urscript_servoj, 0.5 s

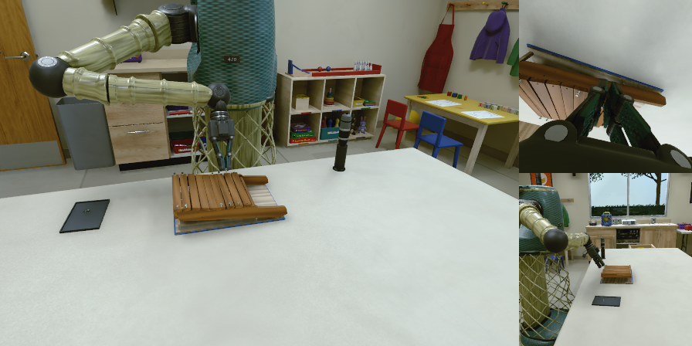R joints 72 39 76 137 32 85 92, 527 -30 78, 49 9 -87, -21 98 -2, 6. Torso joints 697. Base. Camera 1463 4 517, -89 8 -45, 8 100 2
servoj([1.2597, 0.6847, 1.3347, 2.3930, 0.5625, 1.4904, 1.5990])
rq_move(241)
set_torso([0.697])
set_base([0.000, 0.000, 0.0000])

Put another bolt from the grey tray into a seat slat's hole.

servoj([1.2586, 0.6818, 1.3335, 2.3862, 0.5613, 1.4865, 1.5982])
rq_move(255)
set_base([0.000, 0.000, 0.0001])
